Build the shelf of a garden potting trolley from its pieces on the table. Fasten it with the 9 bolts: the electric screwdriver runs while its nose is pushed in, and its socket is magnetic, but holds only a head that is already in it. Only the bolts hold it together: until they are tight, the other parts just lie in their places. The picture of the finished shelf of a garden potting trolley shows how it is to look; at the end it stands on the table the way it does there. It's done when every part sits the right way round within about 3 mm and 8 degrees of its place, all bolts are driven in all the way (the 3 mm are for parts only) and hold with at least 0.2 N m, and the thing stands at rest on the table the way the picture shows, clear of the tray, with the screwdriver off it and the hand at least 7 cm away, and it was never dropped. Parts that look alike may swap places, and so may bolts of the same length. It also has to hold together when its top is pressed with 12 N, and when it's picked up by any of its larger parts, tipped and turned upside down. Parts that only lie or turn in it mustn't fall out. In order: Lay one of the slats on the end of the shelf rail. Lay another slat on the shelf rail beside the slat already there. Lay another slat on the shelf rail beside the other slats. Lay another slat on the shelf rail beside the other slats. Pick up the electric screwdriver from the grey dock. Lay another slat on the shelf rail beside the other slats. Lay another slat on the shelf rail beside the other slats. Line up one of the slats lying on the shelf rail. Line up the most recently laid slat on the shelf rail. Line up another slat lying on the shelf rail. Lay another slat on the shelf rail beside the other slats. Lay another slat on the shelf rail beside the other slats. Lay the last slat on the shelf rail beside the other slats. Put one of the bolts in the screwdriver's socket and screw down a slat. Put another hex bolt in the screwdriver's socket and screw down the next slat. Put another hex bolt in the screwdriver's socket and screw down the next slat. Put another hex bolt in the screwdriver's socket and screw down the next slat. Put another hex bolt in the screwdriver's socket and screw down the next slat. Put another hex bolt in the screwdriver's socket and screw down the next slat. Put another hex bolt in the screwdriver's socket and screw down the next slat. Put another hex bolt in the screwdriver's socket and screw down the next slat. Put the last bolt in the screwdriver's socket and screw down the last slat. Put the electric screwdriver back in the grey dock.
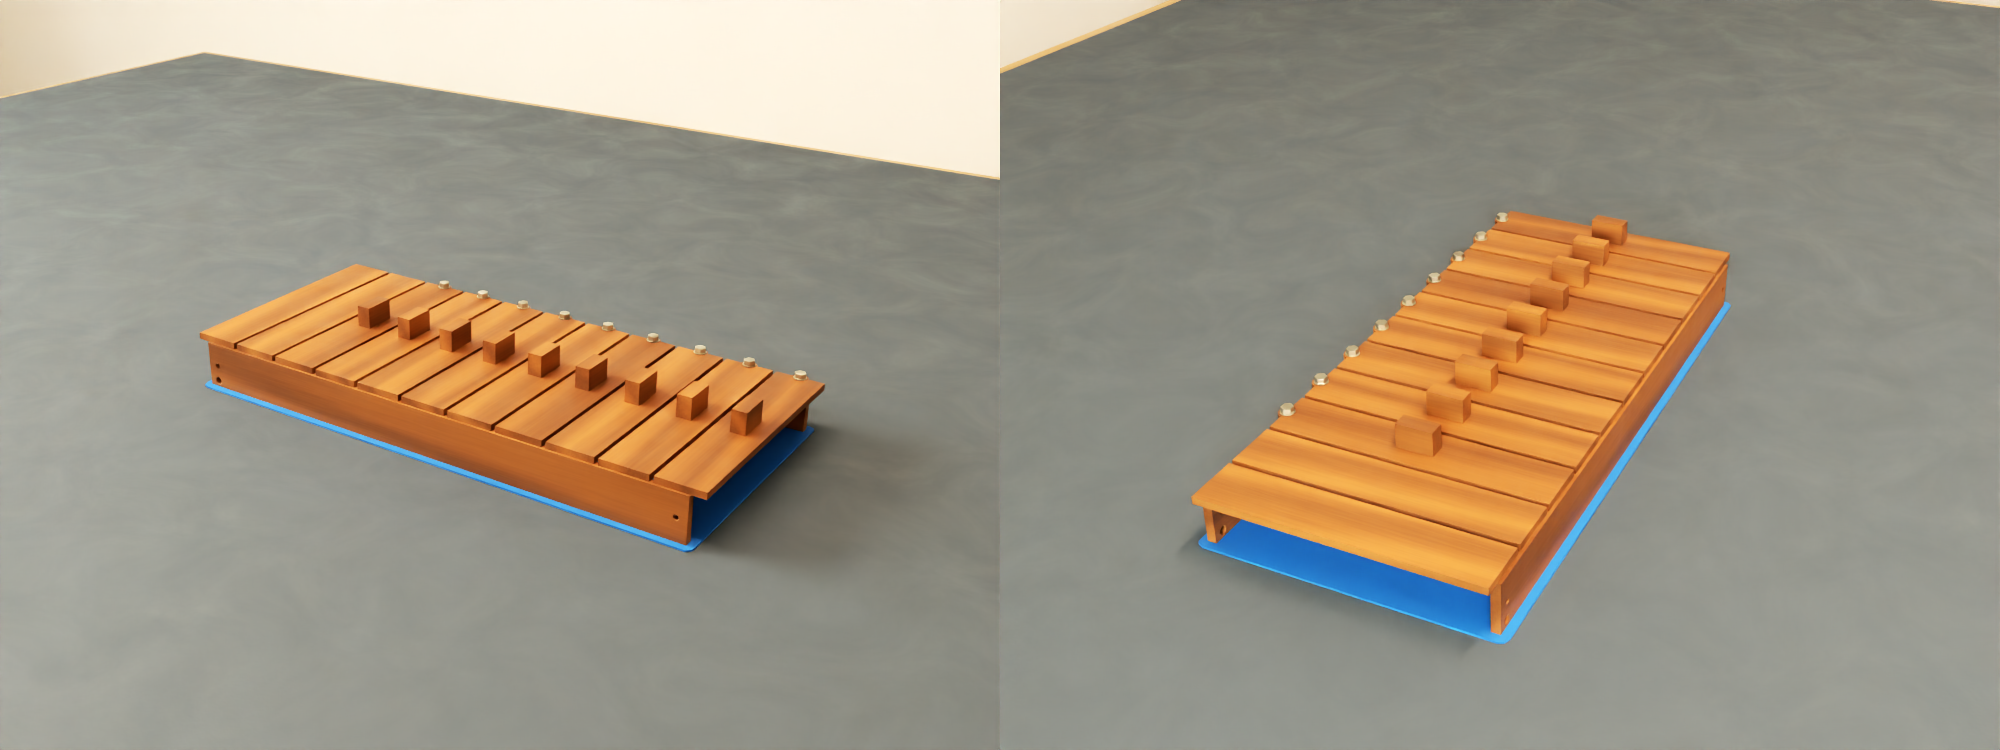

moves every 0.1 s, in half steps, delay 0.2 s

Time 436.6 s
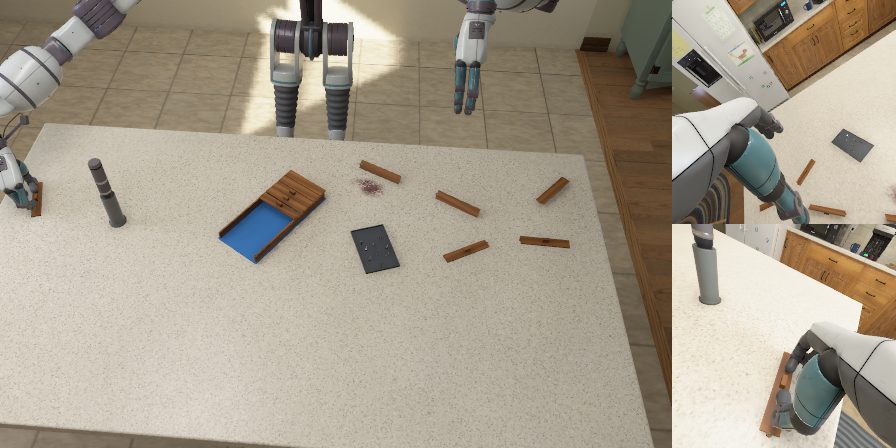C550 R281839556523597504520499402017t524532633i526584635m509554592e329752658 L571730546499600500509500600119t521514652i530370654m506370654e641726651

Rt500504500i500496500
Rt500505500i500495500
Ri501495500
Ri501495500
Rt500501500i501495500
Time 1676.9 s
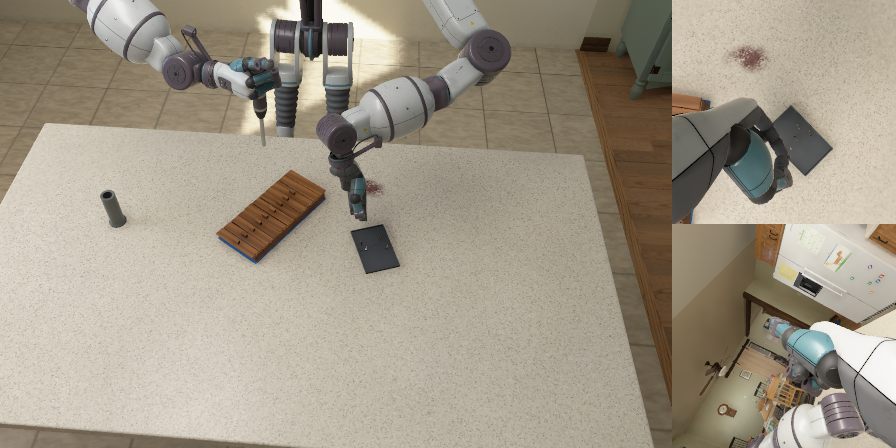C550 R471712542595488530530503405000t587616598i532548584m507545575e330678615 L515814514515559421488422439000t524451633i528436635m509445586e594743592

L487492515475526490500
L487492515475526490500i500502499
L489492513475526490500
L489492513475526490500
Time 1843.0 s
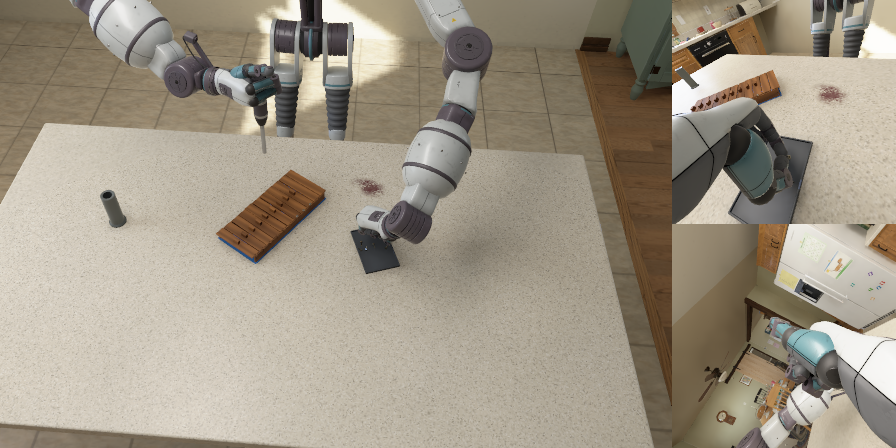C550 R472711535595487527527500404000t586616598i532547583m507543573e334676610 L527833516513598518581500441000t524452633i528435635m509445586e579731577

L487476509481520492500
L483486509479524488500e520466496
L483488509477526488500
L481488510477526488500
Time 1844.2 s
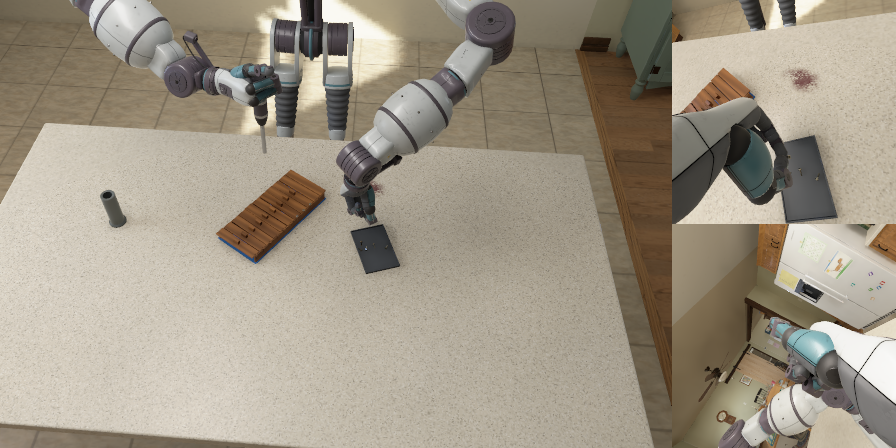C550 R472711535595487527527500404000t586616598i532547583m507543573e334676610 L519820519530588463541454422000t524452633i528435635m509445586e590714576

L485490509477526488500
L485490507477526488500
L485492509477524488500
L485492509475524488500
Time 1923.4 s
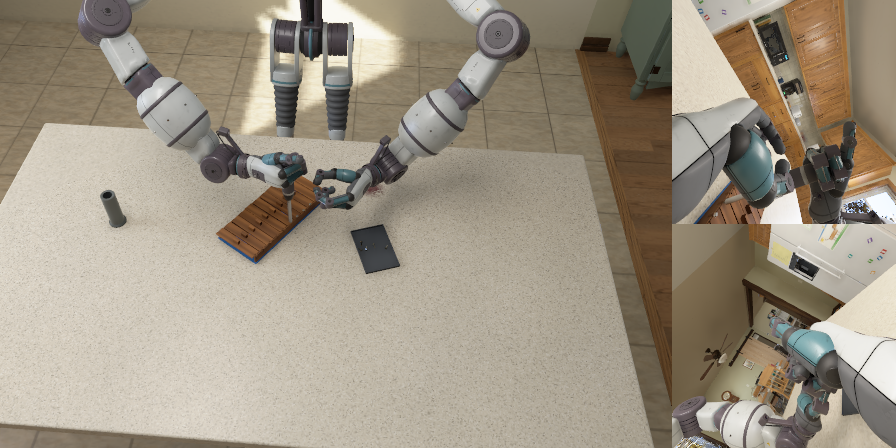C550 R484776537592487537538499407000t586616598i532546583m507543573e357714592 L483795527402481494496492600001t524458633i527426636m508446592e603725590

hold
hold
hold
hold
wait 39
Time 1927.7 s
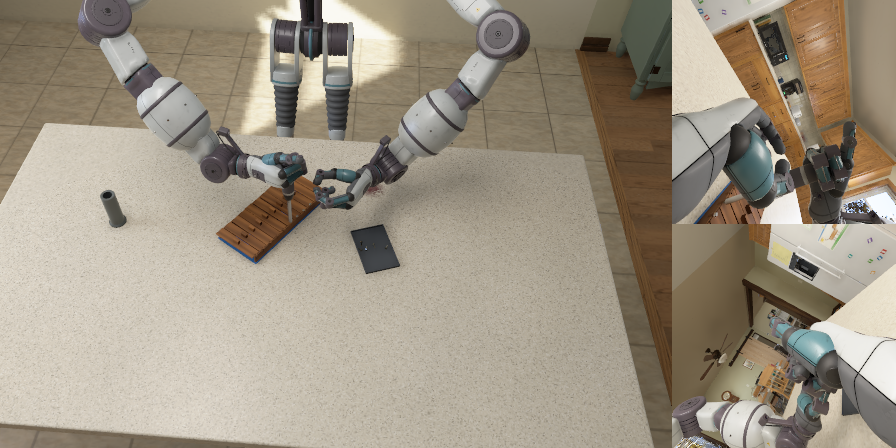C550 R484776537592487537538499407000t586616598i532546583m507543573e357714592 L483795527402481494496492600001t524458633i527426636m508446592e603725590

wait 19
R500500500
R500502500500500498500
R500506500
R500508500500500498500
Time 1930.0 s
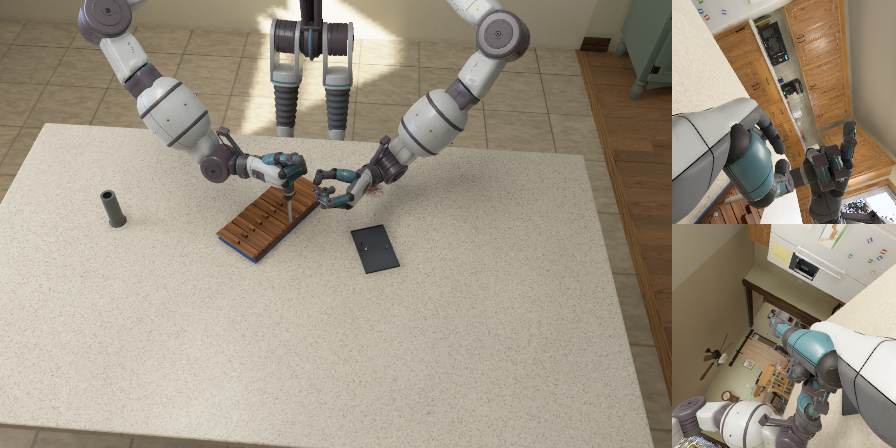C550 R484776537592487537538499407000t586616598i532546583m507543573e357714592 L483794527402481494496492600001t524458633i527426636m508446592e603725590

R500508500 L500500500
R500506500502500498500
hold
R500506500
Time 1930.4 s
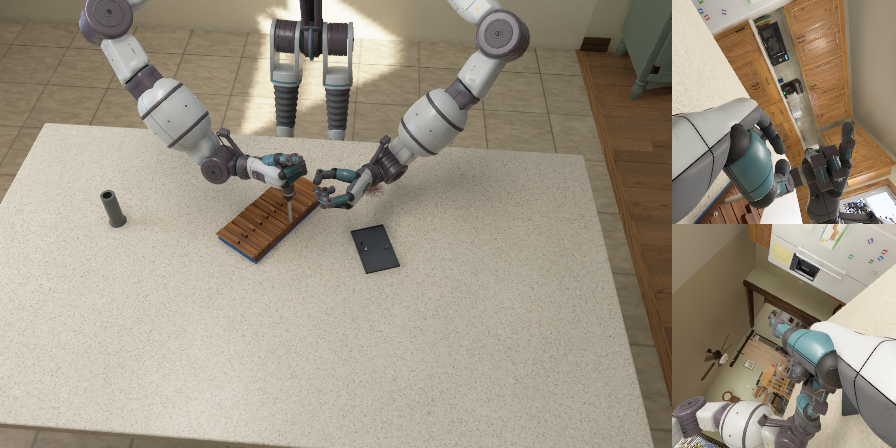C550 R484777537592486537537498407000t586616598i532546583m507543572e358715592 L483795527402481494496492600001t524458633i527426636m508446592e603725590

Lt500497500i500502500
L498500500502498504500t501494500i501506500
L498502502505496510500
L497508506508492519500t500496500i501506500
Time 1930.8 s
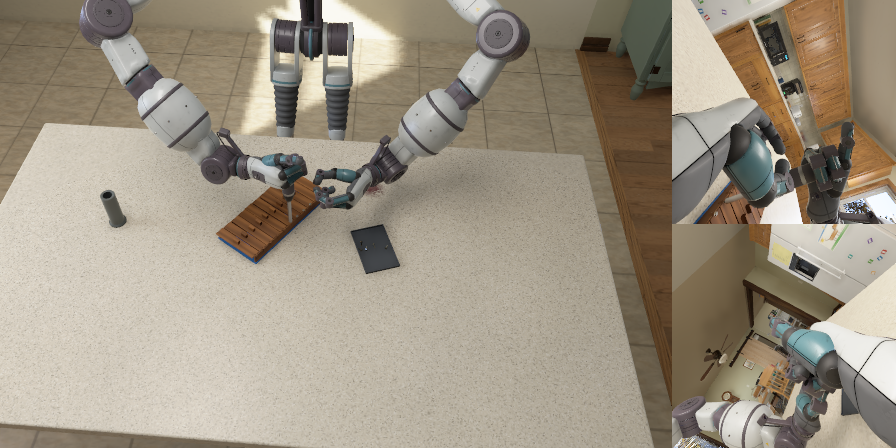C550 R484777537592487537537498407000t586616598i532546583m507543572e358715592 L483795527402481494496492600000t524456633i527427636m508446592e603725590

L497512508510490527500t499497500
R500506500 L493516511511488533500t499496500
L491514511511488535500t500499499i500503499
L491514511513486535500t501499499m500500497
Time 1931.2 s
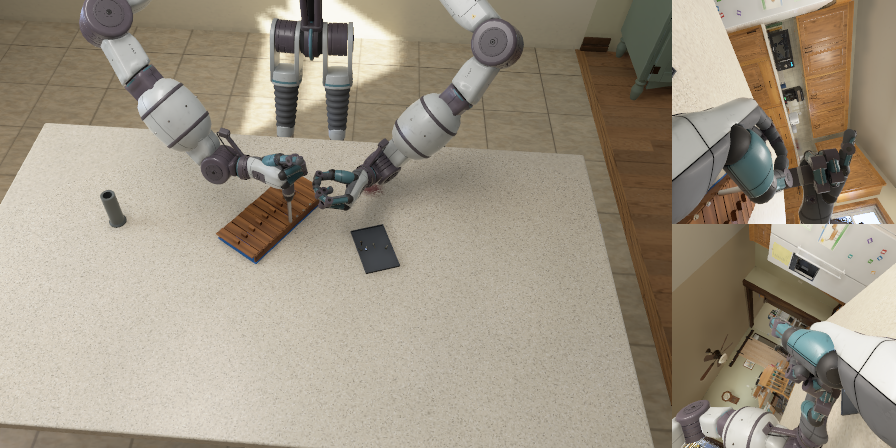C550 R484777537592487537537498407000t586616598i532546583m507543572e358715592 L483796528407466487492484598000t524451634i528433636m508446592e601731591

L493512511515486533500m500500496
L491514513515488535500i501503498e471550511
L491514511513488535500t500498499m500500497
L489512511513486535500
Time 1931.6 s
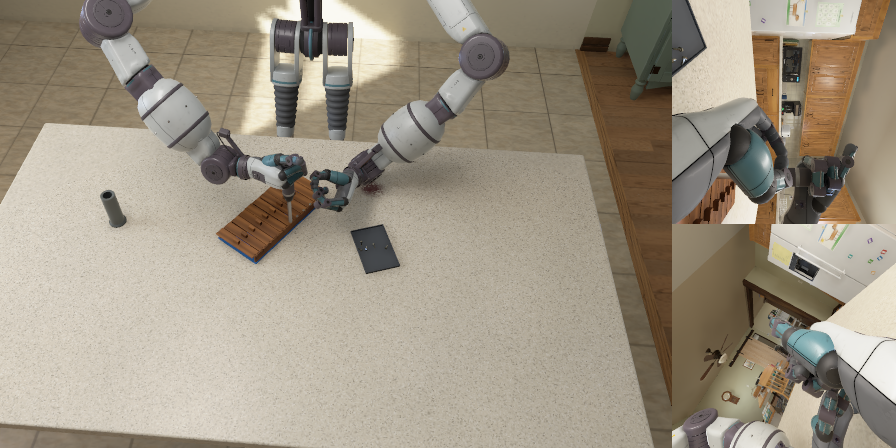C550 R484777537592487537537498407000t586616598i532546583m507543572e358715592 L482798530420446474488472595000t524451633i528435636m508446589e595744594

L491510509513486533500i500502499
L489512511513486533500
R500506500 L489512513513486535500e463544513
L487516515515488535500
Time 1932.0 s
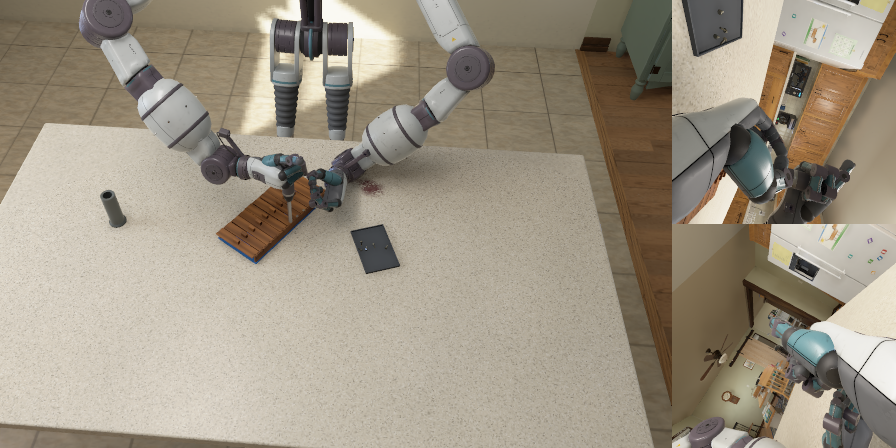C550 R484777537592487537537498407000t586616598i532546583m507543572e358715592 L481800532439431462488460591000t524451633i528435636m508446587e589754597

R500500498500500502500 L502502496500500500500
hold
hold
Ri500501495
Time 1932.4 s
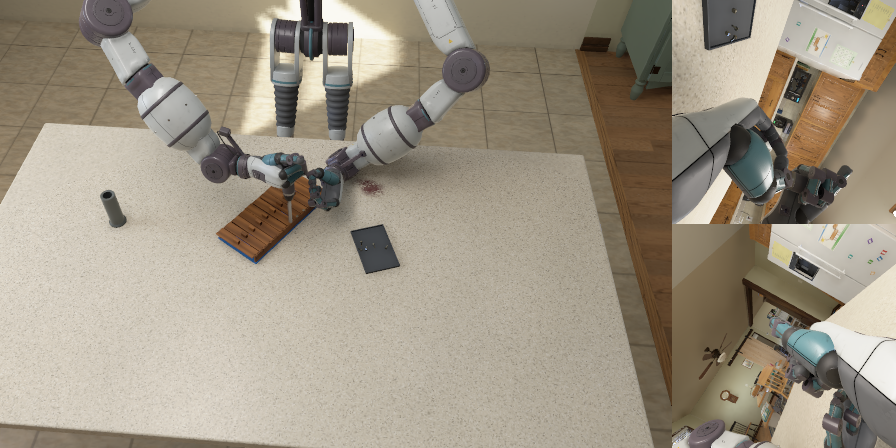C550 R484777537592488537538498407000t586616598i532546583m507543573e358715592 L481799532444428460488459590000t524451633i528435636m508446587e586757598

hold
hold
hold
hold
hold
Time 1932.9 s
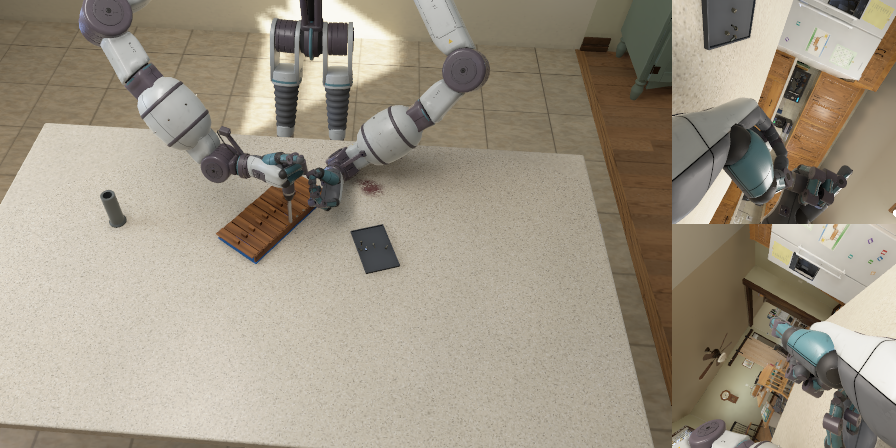C550 R484777537592488537538498407000t586616598i532546583m507543573e358715592 L481799532443428460488459590000t524451633i528435636m508446587e586757598

hold
hold
hold
hold
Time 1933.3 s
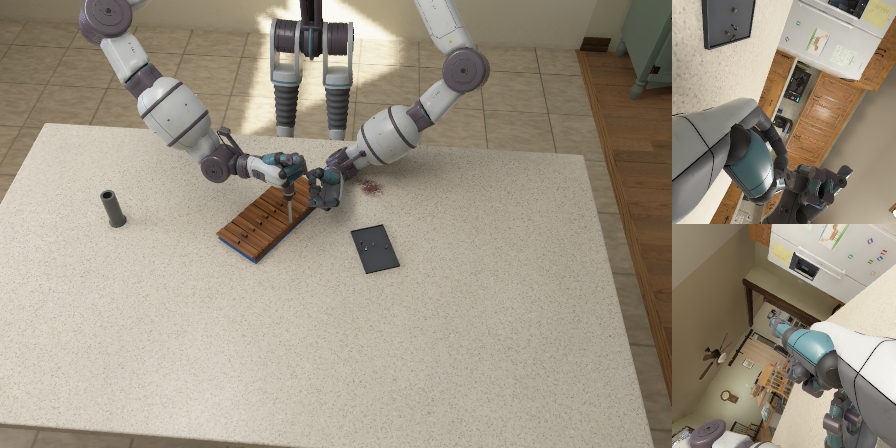C550 R484777537592487537538498407000t586616598i532546583m507543572e358715592 L481799532443428460488459590000t524451633i528435636m508446587e586757598

hold
hold
hold
R500502498
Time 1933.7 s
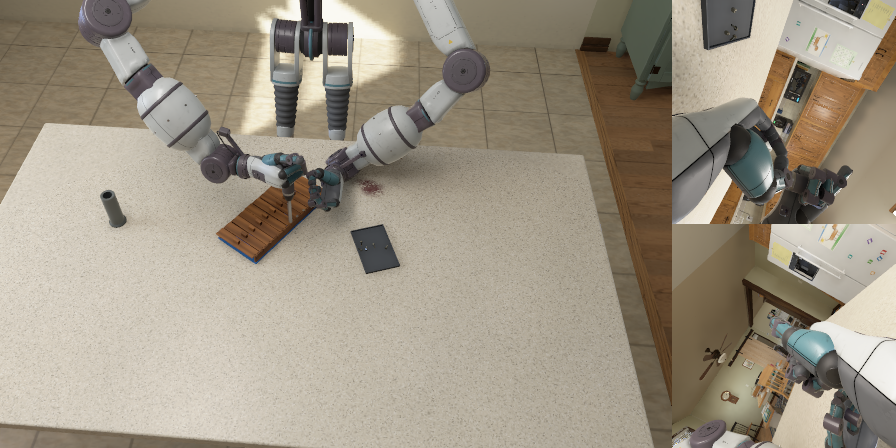C550 R484777537592487537537499407000t586616598i532546583m507543572e357715592 L481799532443428460488459590000t524451633i528435636m508446587e586757598

hold
hold
hold
hold
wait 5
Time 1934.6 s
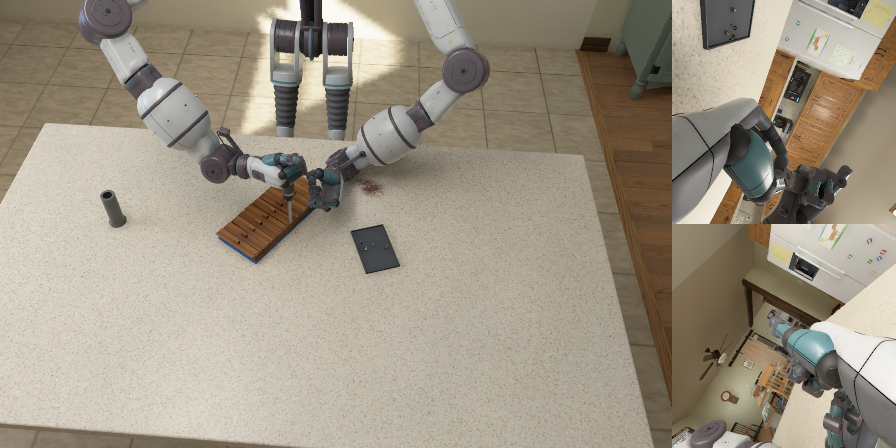C550 R484777537592487537537499407000t586616598i532546583m507543572e358715592 L481799532443428460488459590000t524451633i528435636m508446587e586757598

hold
hold
hold
hold
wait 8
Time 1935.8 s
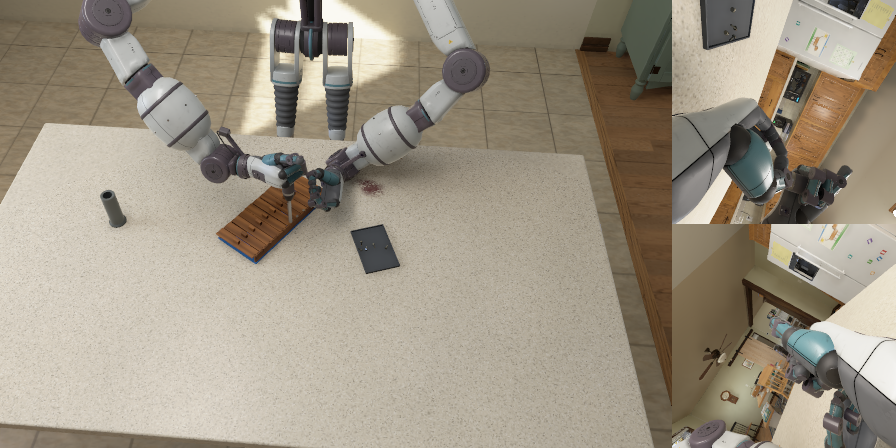C550 R484777537592488537537499407000t586616598i532546583m507543572e358715592 L481799532443428460488459590000t524451633i528435636m508446587e586757598

hold
hold
hold
hold
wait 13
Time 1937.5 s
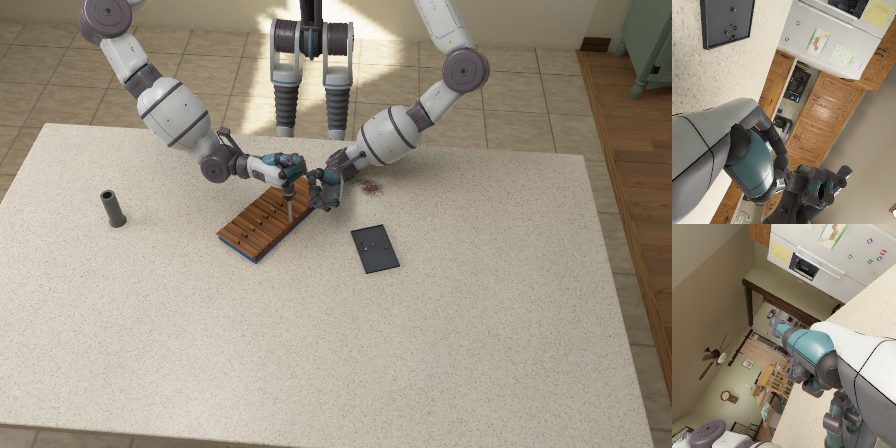C550 R484777537592487537537499407000t586616598i532546583m507543572e358715592 L481799532443428460488459590000t524451633i528435636m508446587e586757598

hold
hold
hold
hold
hold
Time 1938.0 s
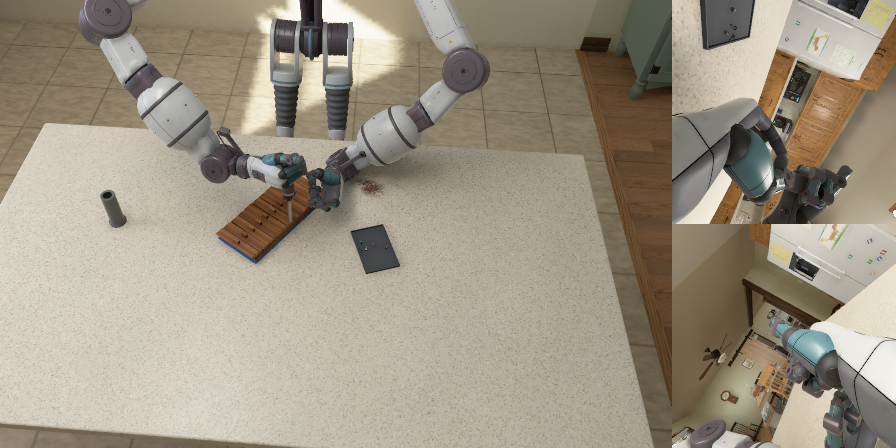C550 R484777537592487537537499407000t586616598i532546583m507543572e358715592 L481799532443428460488459590000t524451633i528435636m508446587e586757598

hold
hold
hold
hold
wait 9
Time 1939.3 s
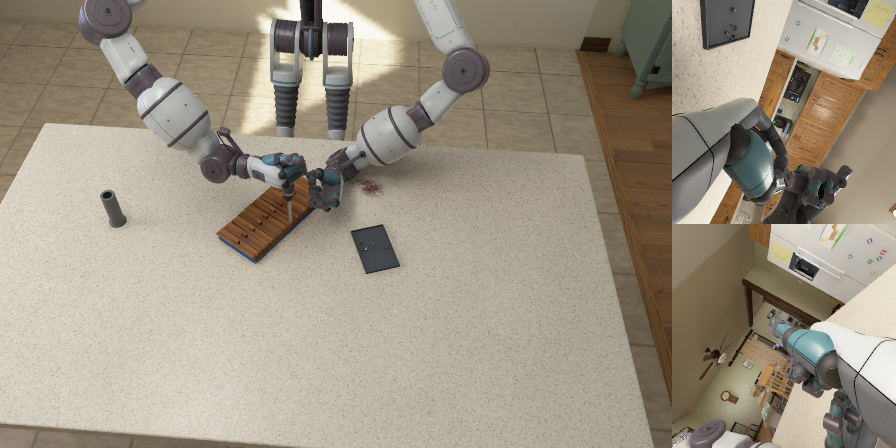C550 R484777537592487537537499407000t586616598i532546583m507543572e358715592 L481799532443428460488459590000t524451633i528435636m508446587e586757598

hold
hold
hold
hold
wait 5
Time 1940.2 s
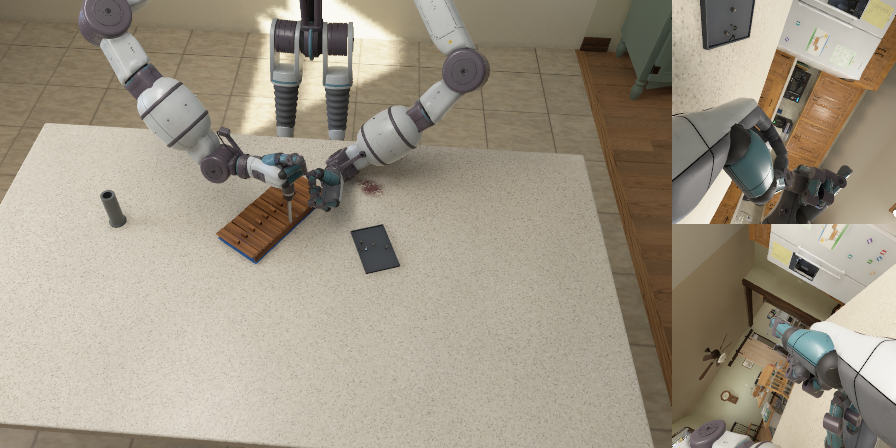C550 R484777537592487537537499407000t586616598i532546583m507543572e358715592 L481799532443428460488459590000t524451633i528435636m508446587e586757598

hold
hold
hold
hold
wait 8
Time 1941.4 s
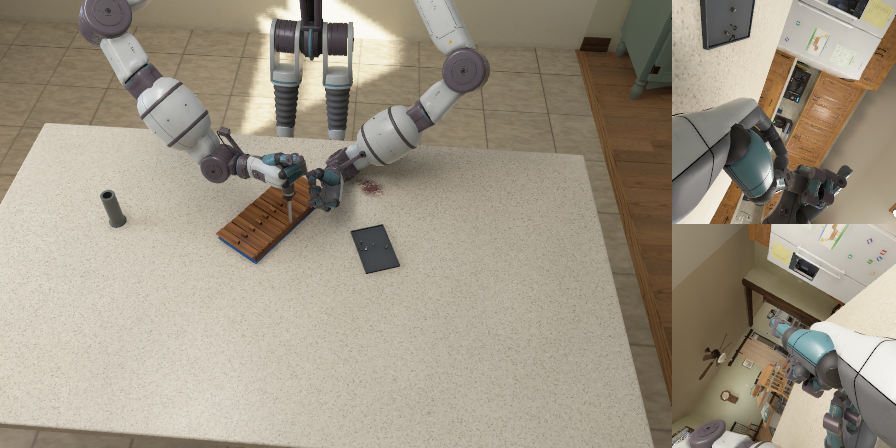C550 R484777537592488537537499407000t586616598i532546583m507543572e358715592 L481799532443428460488459590000t524451633i528435636m508446587e586757598

hold
hold
hold
hold
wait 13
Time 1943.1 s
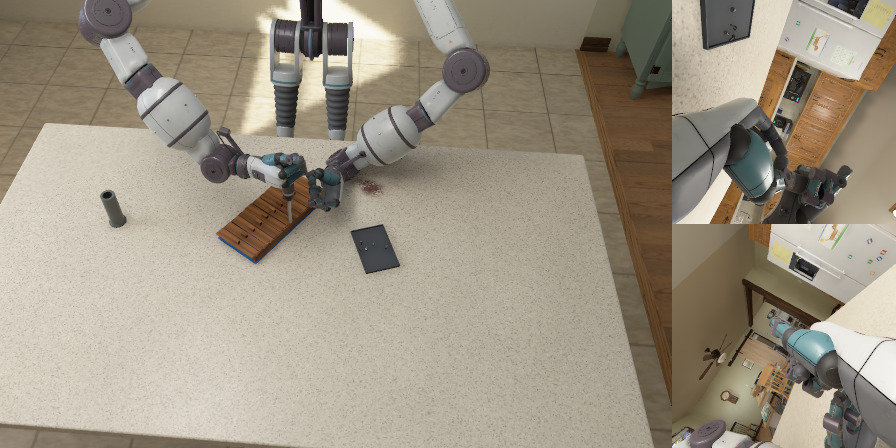C550 R484777537592487537537499407000t586616598i532546583m507543572e358715592 L481799532443428460488459590000t524451633i528435636m508446587e586757598

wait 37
L502500500
L506498501
L508492501500500498500
L508490501497502494500
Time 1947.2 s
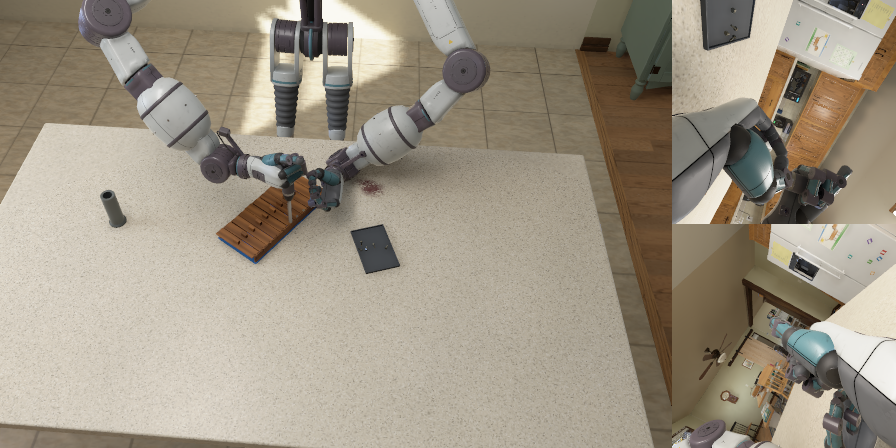C550 R484777537592488537537499407000t586616598i532546583m507543572e358715592 L481799532443428460488459590000t524451633i528435636m508446587e586757598

L508492497497504488500
L507494493494508480500
L509494489490510475500
L507496489487510471500
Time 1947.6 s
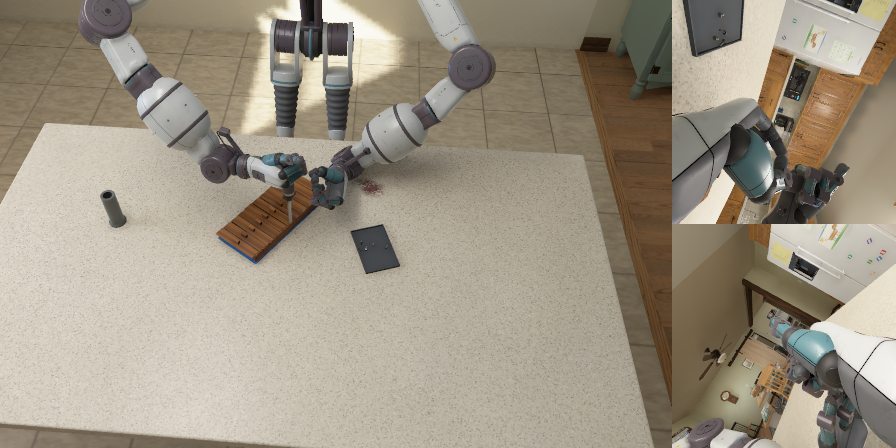C550 R484777537592487537537499407000t586616598i532546583m507543572e357715592 L482797532438431462487461591000t524451633i528435636m508446587e590755598

L505496490489510469500e521458486
L505496490489512469500
L505494488489512471500
L507496487489512469500
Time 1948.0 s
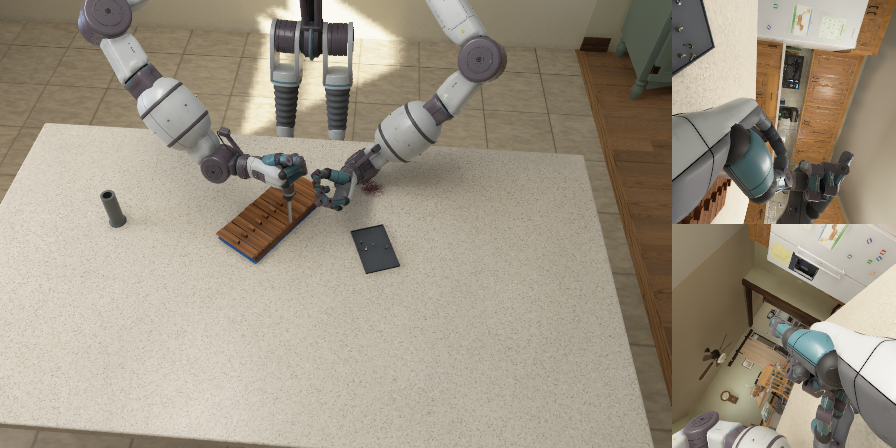C550 R484777537592487537537499407000t586616598i532546583m507543572e358715592 L483796530422444473487472595000t524451633i528435636m508446587e595747595

L505494490487512469500
L505492488487510469500e519452486
L503492488489510469500
L501492488489510471500
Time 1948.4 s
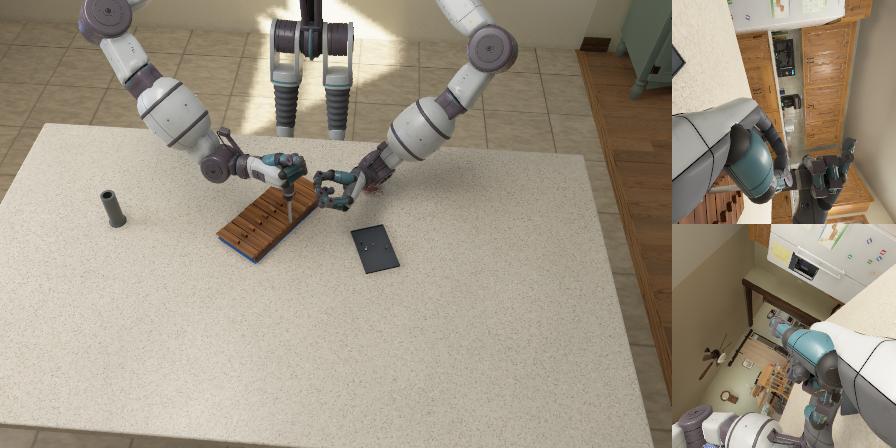C550 R484777537592487537537499407000t586616598i532546583m507543572e358715592 L483796528409461484490483598000t524451633i528435636m508446587e599737593

L503494492492510477500
L503496494495506484500
L500498496497504492500
hold
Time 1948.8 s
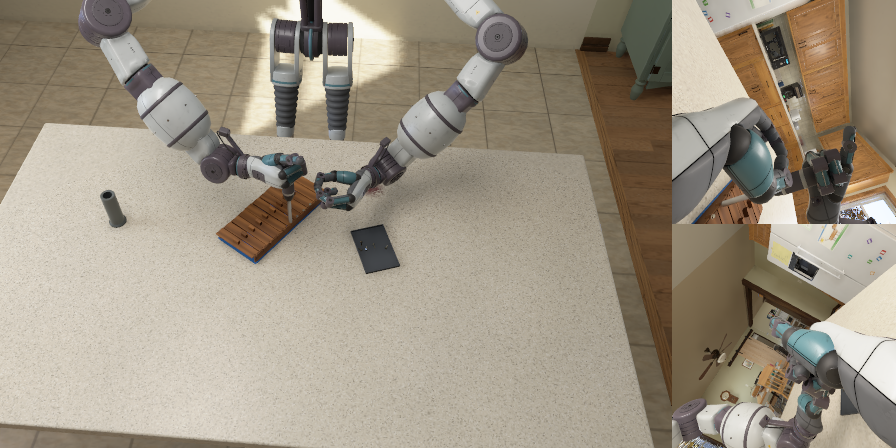C550 R484777537592488537537499407000t586616598i532546583m507543572e358715592 L484795526403479492494492599000t524451633i528435636m508446587e603728591

L500500498
hold
hold
hold
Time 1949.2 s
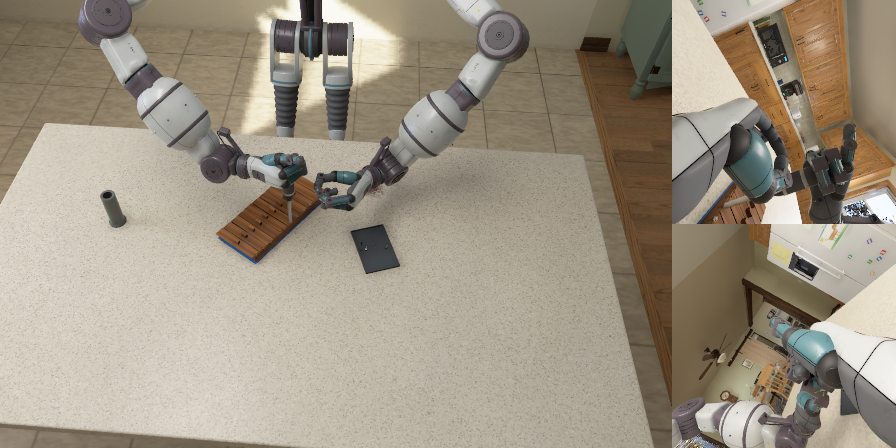C550 R484777537592488537537499407000t586616598i532546583m507543572e358715592 L484795526402481494495493600000t524451633i528435636m508446587e603727591

hold
hold
hold
hold
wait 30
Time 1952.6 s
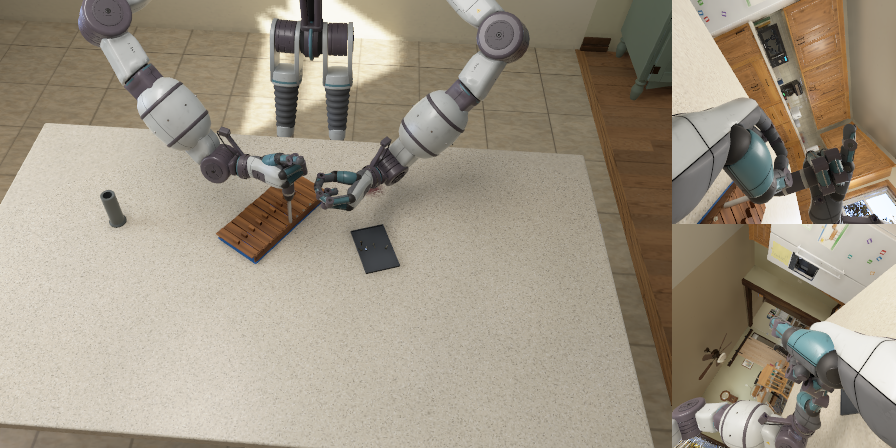C550 R484777537592488537537499407000t586616598i532546583m507543572e358715592 L484795526402481494495493600000t524451633i528435636m508446587e603727591

hold
hold
hold
hold
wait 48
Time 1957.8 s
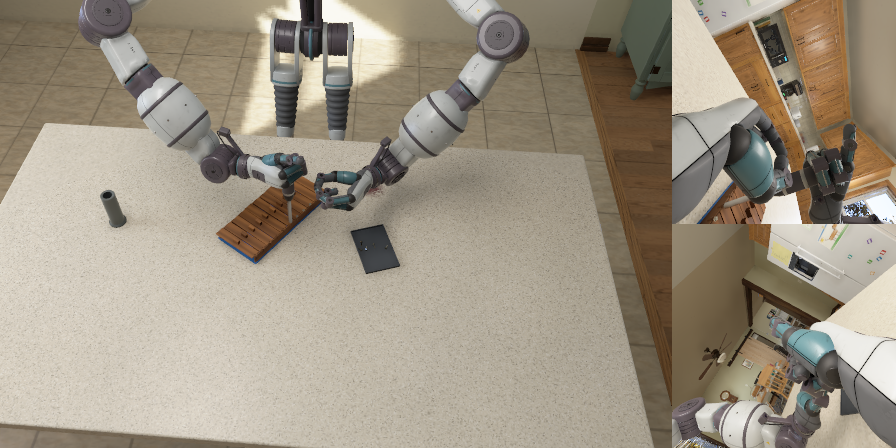C550 R484777537592488537537499407000t586616598i532546583m507543572e358715592 L484795526402481494495493600000t524451633i528435636m508446587e603727591

hold
hold
hold
hold
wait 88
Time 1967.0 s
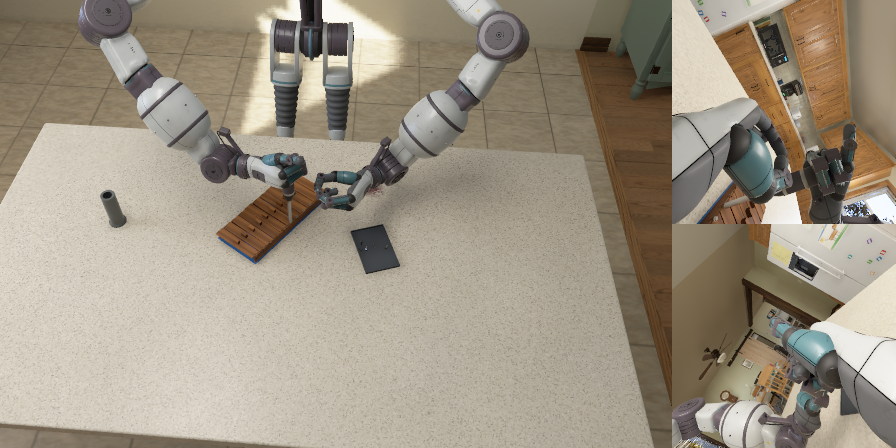C550 R484777537592488537537499407000t586616598i532546583m507543572e358715592 L484795526402481494495493600000t524451633i528435636m508446587e603727591

hold
hold
hold
hold
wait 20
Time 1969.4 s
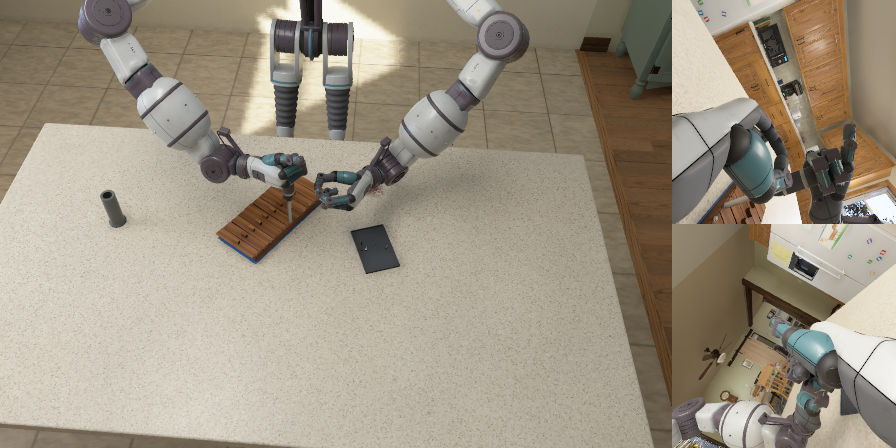C550 R484777537592488537537499407000t586616598i532546583m507543572e358715592 L484795526402481494495493600000t524451633i528435636m508446587e603727591

hold
hold
hold
hold
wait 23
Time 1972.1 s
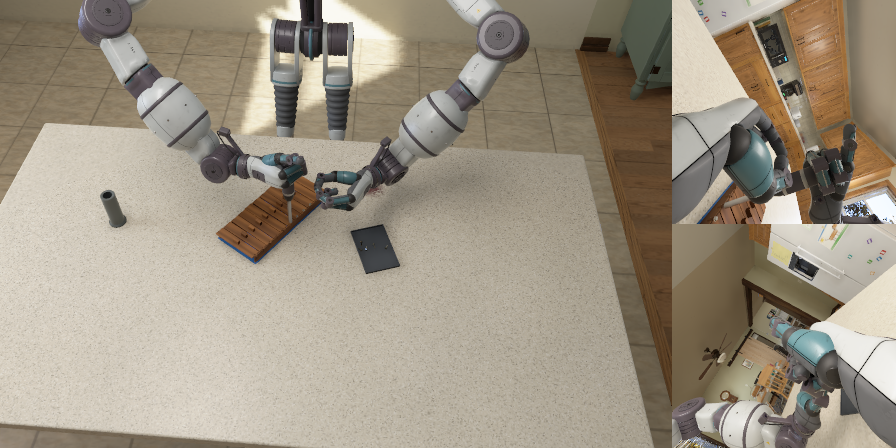C550 R484777537592488537537499407000t586616598i532546583m507543572e358715592 L484795526402481494495493600000t524451633i528435636m508446587e603727591

hold
hold
hold
hold
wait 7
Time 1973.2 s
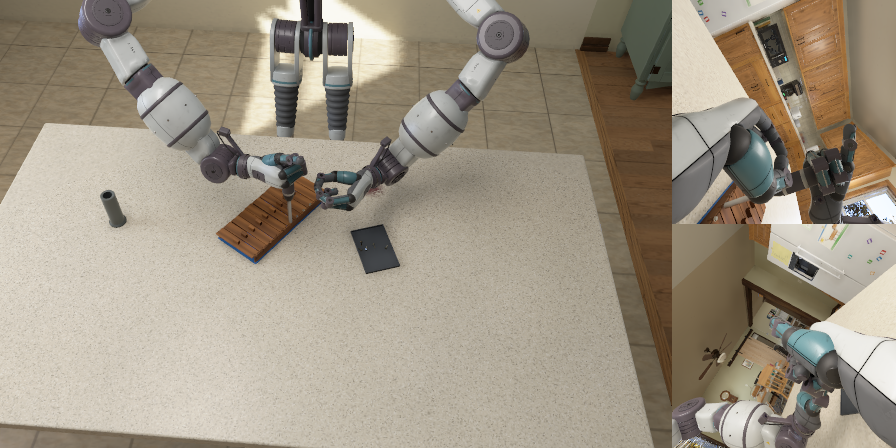C550 R484777537592488537537499407000t586616598i532546583m507543572e358715592 L484795526402481494495493600000t524451633i528435636m508446587e603727591

hold
hold
hold
hold
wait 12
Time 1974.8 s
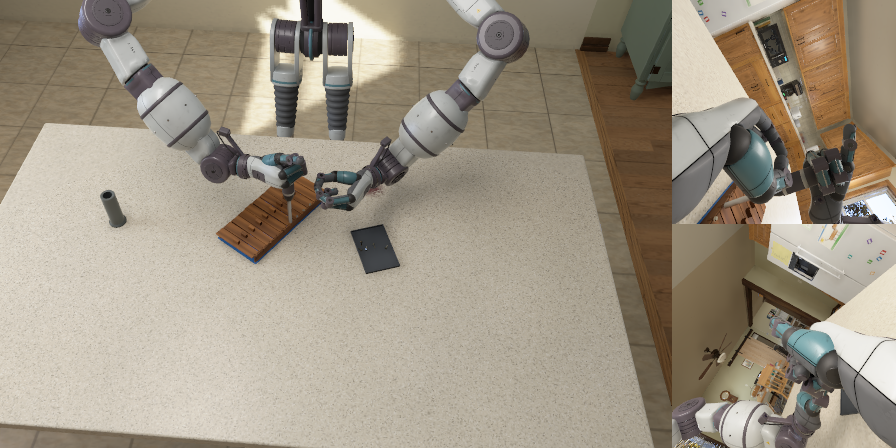C550 R484777537592488537537499407000t586616598i532546583m507543572e358715592 L484795526402481494495493600000t524451633i528435636m508446587e603727591

hold
hold
hold
hold
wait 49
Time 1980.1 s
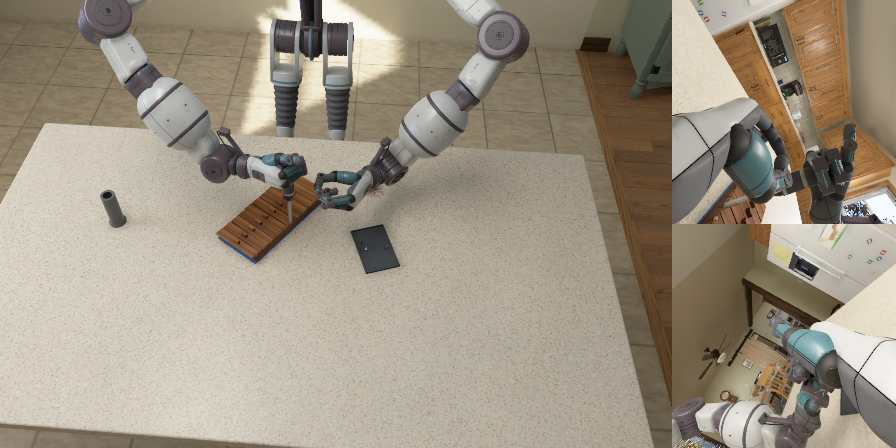C550 R484777537592488537537499407000t586616598i532546583m507543572e358715592 L484795526402481494495493600000t524451633i528435636m508446587e603727591

hold
hold
hold
hold
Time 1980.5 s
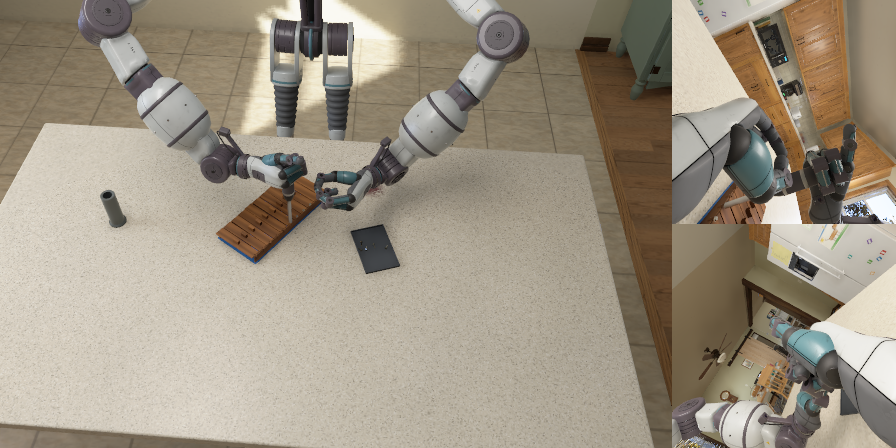C550 R484777537592488537537499407000t586616598i532546583m507543572e358715592 L484795526402481494495493600000t524451633i528435636m508446587e603727591

hold
hold
hold
hold
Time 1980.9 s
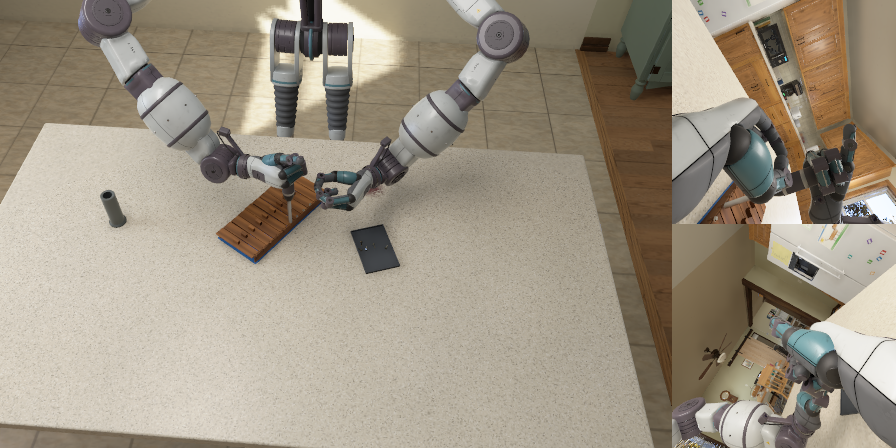C550 R484777537592488537537499407000t586616598i532546583m507543572e358715592 L484795526402481494495493600000t524451633i528435636m508446587e603727591

hold
hold
hold
hold
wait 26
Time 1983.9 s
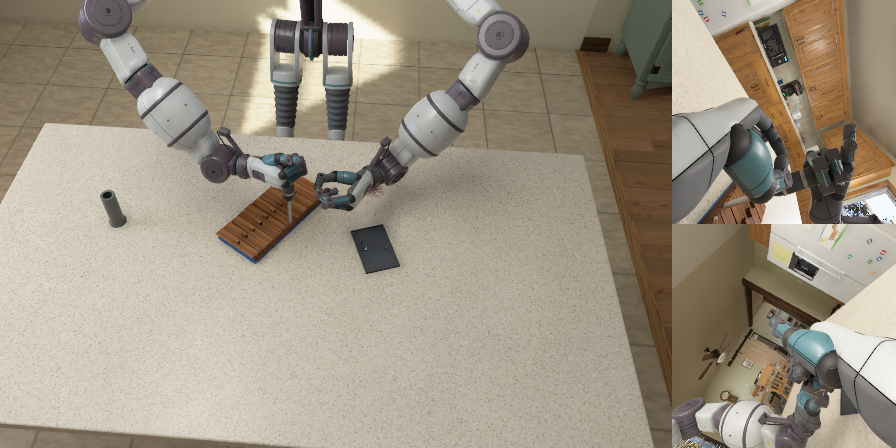C550 R484777537592488537537499407000t586616598i532546583m507543572e358715592 L484795526402481494495493600000t524451633i528435636m508446587e603727591

hold
hold
hold
hold
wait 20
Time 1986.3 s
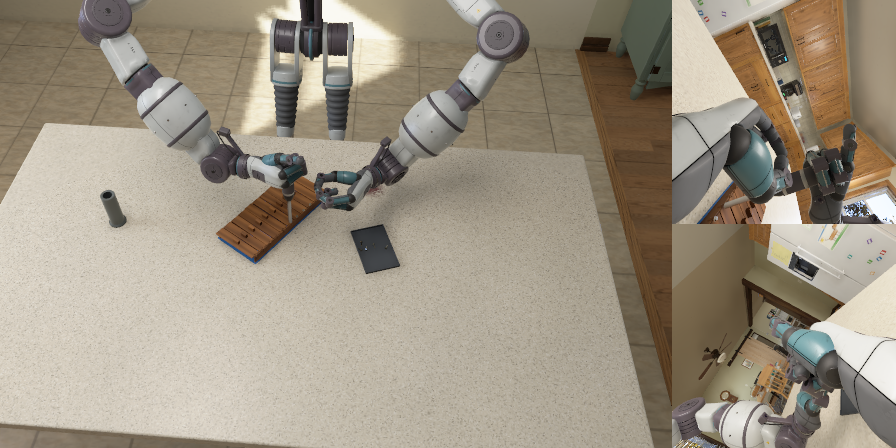C550 R484777537592488537537499407000t586616598i532546583m507543572e358715592 L484795526402481494495493600000t524451633i528435636m508446587e603727591

hold
hold
hold
hold
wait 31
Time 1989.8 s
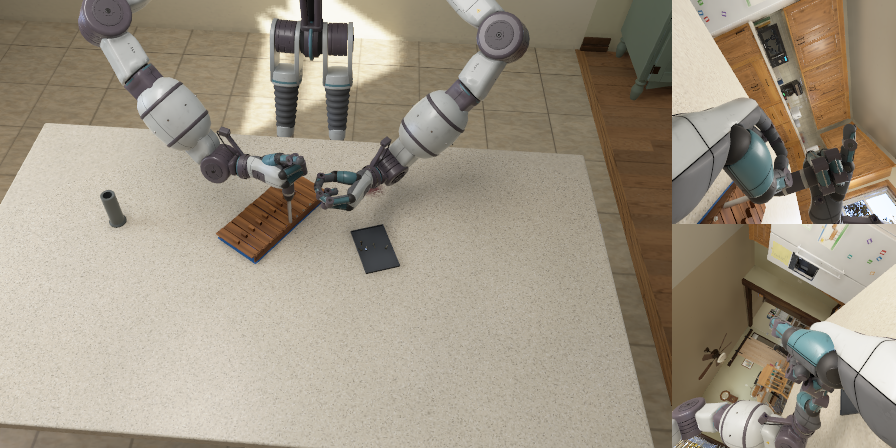C550 R484777537592488537537499407000t586616598i532546583m507543572e358715592 L484795526402481494495493600000t524451633i528435636m508446587e603727591

hold
hold
hold
hold
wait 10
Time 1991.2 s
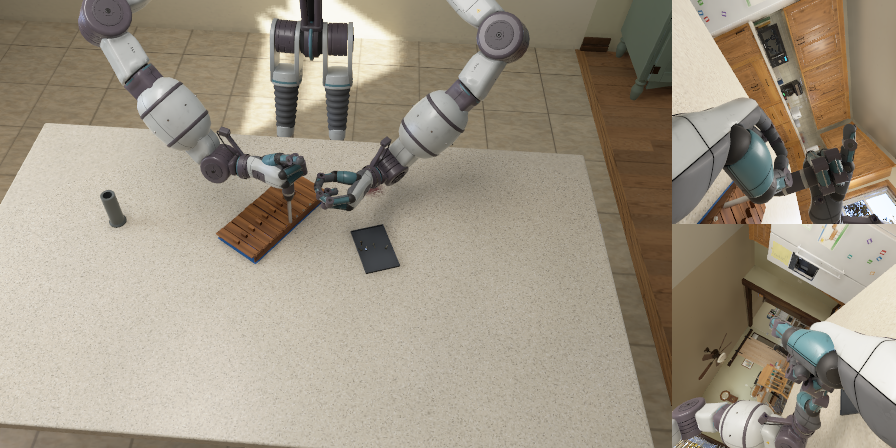C550 R484777537592488537537499407000t586616598i532546583m507543572e358715592 L484795526402480494495493600000t524451633i528435636m508446587e603727591

hold
hold
hold
hold
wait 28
